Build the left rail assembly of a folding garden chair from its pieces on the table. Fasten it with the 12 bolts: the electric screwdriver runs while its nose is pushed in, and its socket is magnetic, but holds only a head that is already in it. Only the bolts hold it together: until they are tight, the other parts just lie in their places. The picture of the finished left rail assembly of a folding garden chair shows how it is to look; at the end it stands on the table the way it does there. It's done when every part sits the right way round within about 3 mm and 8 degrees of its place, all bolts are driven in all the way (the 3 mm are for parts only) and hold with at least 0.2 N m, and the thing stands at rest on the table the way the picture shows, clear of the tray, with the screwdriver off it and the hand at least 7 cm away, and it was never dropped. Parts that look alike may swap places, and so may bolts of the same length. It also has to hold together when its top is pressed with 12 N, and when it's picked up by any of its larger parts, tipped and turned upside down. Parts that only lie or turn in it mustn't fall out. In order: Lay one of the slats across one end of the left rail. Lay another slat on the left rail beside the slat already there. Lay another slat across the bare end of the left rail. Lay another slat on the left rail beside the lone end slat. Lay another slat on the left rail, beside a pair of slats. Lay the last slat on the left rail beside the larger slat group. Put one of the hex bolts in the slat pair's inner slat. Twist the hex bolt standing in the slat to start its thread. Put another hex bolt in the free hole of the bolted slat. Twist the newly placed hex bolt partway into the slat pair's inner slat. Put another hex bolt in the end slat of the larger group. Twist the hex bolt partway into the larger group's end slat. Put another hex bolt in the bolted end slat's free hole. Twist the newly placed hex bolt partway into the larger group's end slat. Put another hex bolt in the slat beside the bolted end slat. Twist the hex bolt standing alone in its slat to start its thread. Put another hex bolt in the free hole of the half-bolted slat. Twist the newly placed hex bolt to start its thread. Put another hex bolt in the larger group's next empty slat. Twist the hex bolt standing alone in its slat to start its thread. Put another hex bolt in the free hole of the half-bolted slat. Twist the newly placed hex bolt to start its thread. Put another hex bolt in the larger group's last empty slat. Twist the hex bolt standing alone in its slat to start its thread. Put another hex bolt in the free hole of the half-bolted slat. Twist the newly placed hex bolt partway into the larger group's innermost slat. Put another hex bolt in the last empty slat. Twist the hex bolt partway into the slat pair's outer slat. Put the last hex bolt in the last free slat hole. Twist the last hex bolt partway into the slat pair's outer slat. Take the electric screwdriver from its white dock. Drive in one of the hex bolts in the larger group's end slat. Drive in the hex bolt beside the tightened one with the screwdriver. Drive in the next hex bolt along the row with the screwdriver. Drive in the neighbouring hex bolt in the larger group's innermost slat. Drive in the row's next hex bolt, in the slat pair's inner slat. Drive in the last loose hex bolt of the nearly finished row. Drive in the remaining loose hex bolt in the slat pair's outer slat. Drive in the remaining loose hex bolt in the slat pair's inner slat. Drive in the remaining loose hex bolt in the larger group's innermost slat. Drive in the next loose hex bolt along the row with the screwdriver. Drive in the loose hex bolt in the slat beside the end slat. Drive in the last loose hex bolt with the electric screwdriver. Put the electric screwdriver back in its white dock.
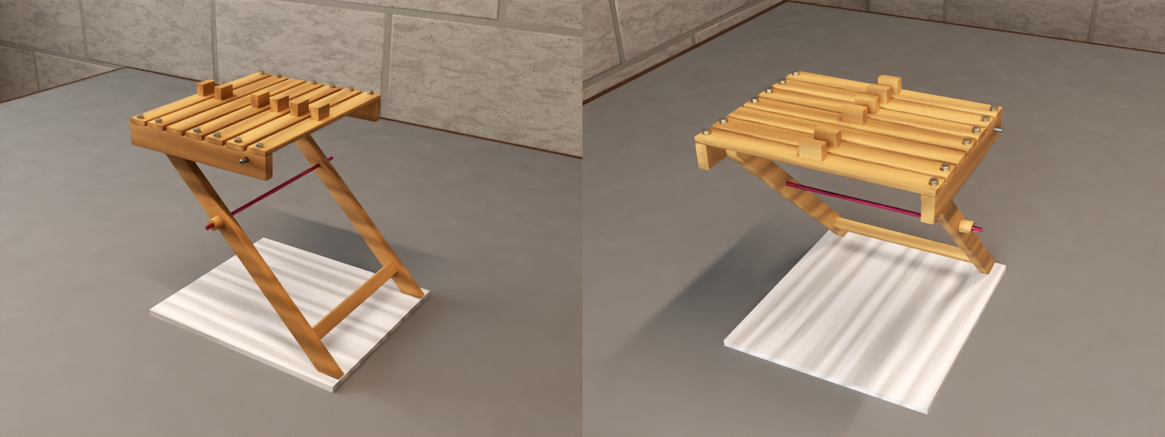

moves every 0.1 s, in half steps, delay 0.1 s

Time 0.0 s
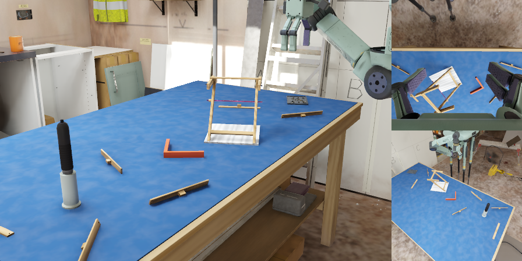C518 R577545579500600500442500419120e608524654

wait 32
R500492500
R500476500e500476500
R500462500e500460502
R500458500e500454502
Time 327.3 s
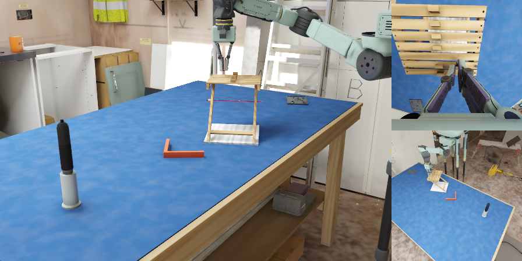C518 R529570658500600501401500511005e609535692

R562496496500478498500
R566500496500476498500
R568500494500474498500
R568500494502476498500
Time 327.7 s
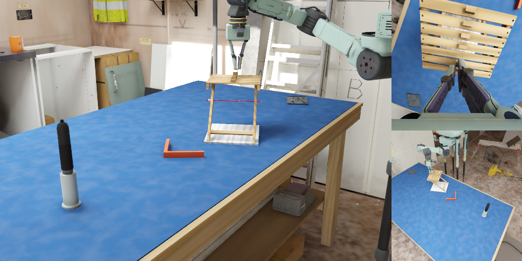C518 R542570657500600501400500494005e619535698

R568500496502476498500
R564502496500476498500
R556504496500480498500
R542506498500486498500
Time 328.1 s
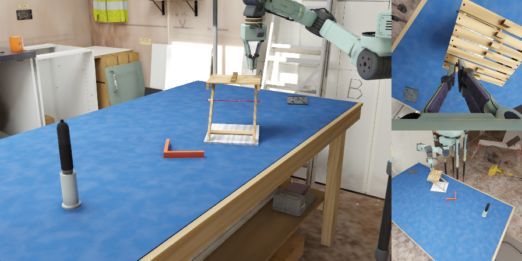C518 R556570656499600503403500478005e628537702

R524506498500492498500
R510506498
hold
hold
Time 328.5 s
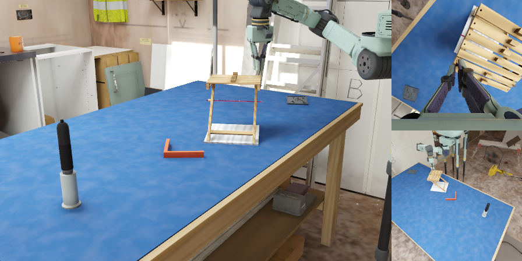C518 R559571656500600503403501474005e630538703

hold
hold
hold
Re504494498
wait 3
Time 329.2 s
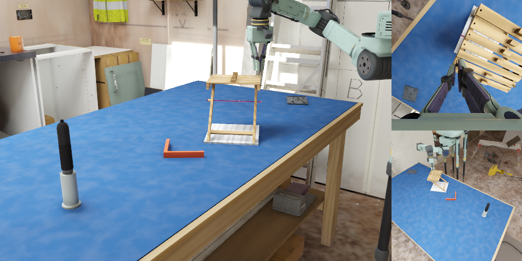C518 R559571656500600502403501474005e630537703

hold
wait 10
R500504500
R500506500498500500500
R500508500498500502500
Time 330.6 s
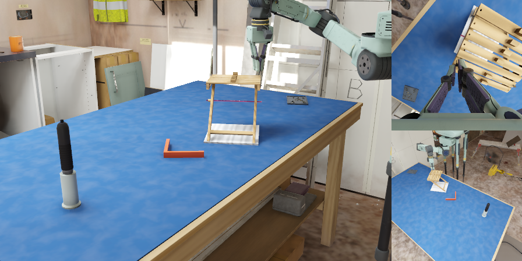C518 R559572656500600502403501474005e630538703

R500508500498500502500
R502508500
R502506500
R500504500
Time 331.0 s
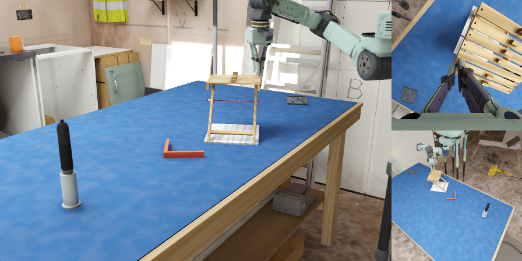C518 R559573656499600501403499474005e631539703

R500504500
R500506500
R500506500
R500504500
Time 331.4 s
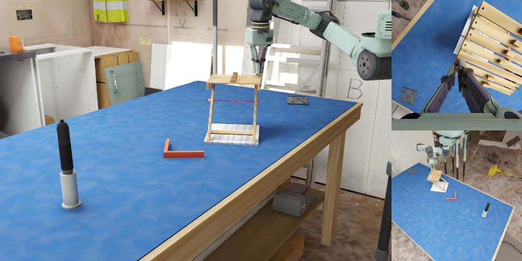C518 R559575656499600501403500474005e631540704

R500504500
R500504500
R500504502
R498504502
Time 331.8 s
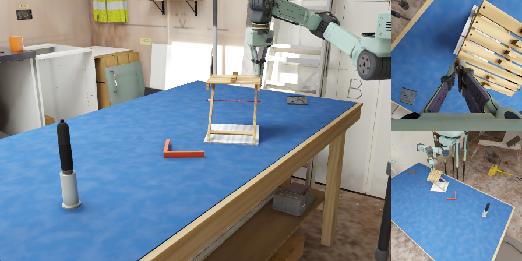C518 R559575656499600501403500474005e631540704

hold
R500502500
hold
hold
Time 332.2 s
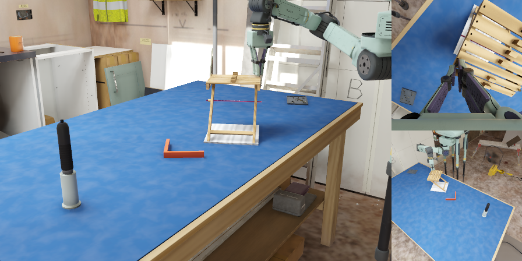C518 R559576656499600501403500474005e631540704

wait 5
R498502500
R498502502
hold
R500504502
R502504500
hold
R500502498
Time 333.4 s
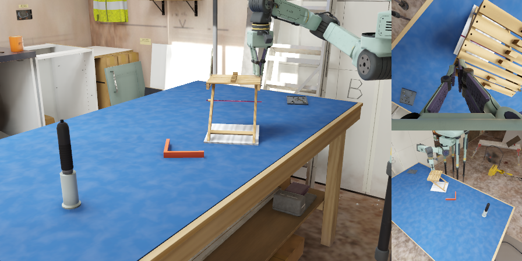C518 R559576656499600501403499474005e631540704

hold
R498504498
R496504498
R496504500
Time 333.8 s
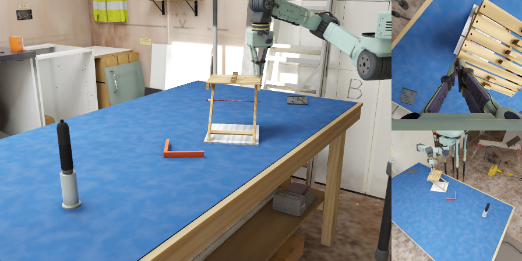C518 R559576656499600501403500474005e631540704

R498504502
R500502504
R502502504
R502504500
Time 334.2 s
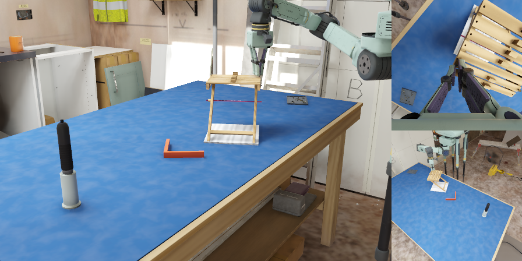C518 R559576656499600501403500474005e631540704

R504504498
R502504498
R498504500500504500500
R500504500500524500500
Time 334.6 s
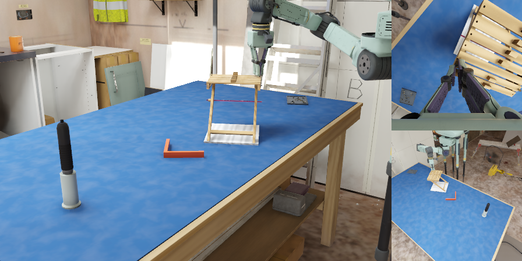C518 R559576656499600501403499474005e632540704

R502504500500548498500
R504502500500560500500
R504504500500562500500
R504504498500562500500
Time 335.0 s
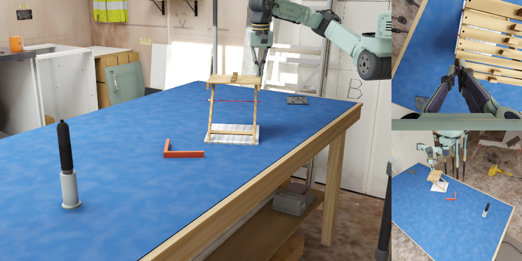C518 R560576656500600501400499502005e633537704

R504504498500562500500
R504504498500562500500
R504504498500564500500
R502504496500564500500
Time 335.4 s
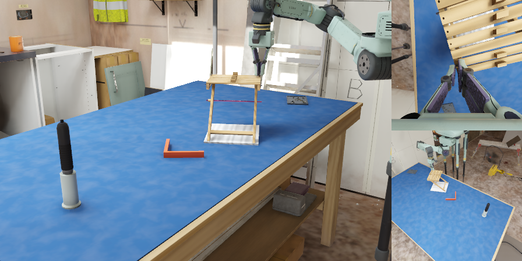C518 R561576656500600502414499551005e636531702

R502504496500564500500
R502504496500562500500
R502506496500562500500
R500504496500562500500
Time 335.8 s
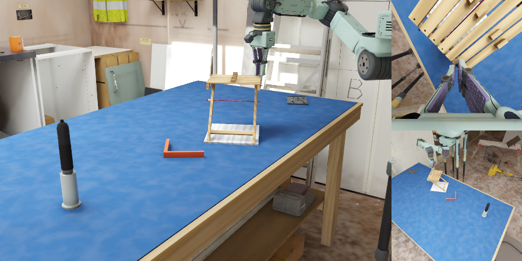C518 R561576655501600502445499583005e638525700

R500504496500562500500
R500504496498564500500
R500506496500562500500
R498504494500562500500
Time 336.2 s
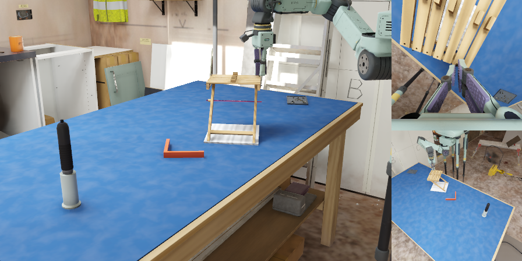C518 R562576655501600501482499598005e640520698

R498504494500562500500
R498506496500562500500
R498506496500560500500
R498506498500536500500
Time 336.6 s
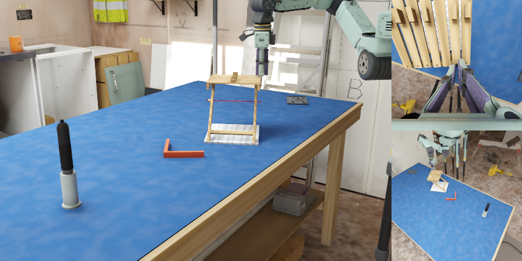C518 R562576654502600501532499595005e641512693

R498504500500514500500
hold
hold
Re496510508
